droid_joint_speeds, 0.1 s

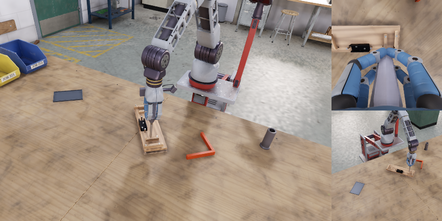R joints 6 29 100 2 50 -47, 866 -54 161, 2 2 -100, 76 64 3, 0, tips 20 -6 143, 18 5 145, -18 3 145, -18 -8 146. Torso joints 345. Base. Camera 1562 265 764, -75 -28 -59, -42 91 9

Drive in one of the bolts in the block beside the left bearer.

[0.00, -0.02, 0.03, -0.01, -0.03, 0.74, 1.00, 0.000, 0.000, 0.000, 0.000, 0.000, 0.000, 0.000, 0.000, 0.000, 0.000, 0.000, 0.000, 0.000, 0.000, 0.000, 0.00]
